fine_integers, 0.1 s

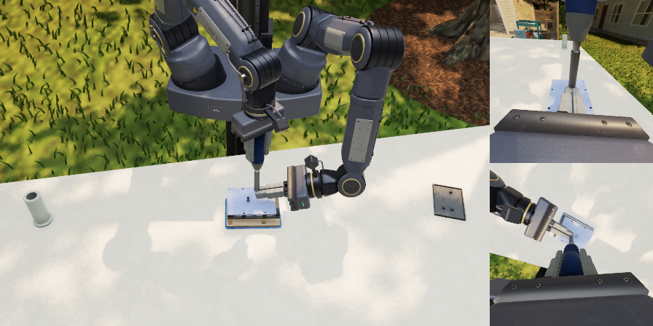R 467 49 216, -1 0 -100, 60 -80 -1, 33. L 466 61 78, -1 -96 -27, -100 1 0, 3. Base. Camera 1233 56 920, -72 -3 -69, -5 100 0
46655,4942,21592,-29720,-9956,107,3265,46588,6051,7840,14017,-14138,10584,273,0,0,0

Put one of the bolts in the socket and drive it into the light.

46650,4965,21720,-29700,-9948,108,0,46584,6021,7784,14041,-14157,10574,1773,2,-9,1
